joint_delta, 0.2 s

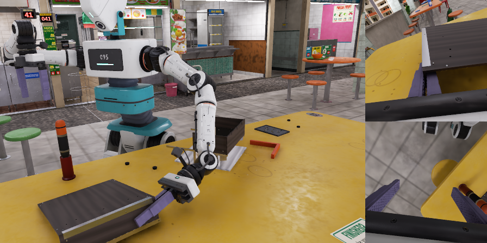R joints 96 32 -71 102 -80 111 -107, 422 -128 280, 0 0 -100, 0 100 0, 128. L joints 66 61 -120 47 52 45 -148, 622 530 38, 89 -32 -31, -40 -89 -22, 4. Torso joints 331. Base. Camera 1127 972 500, -82 -49 -29, -50 87 -4

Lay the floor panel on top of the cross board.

R500501500501500500500500 L558548497569460468520496 B500500500
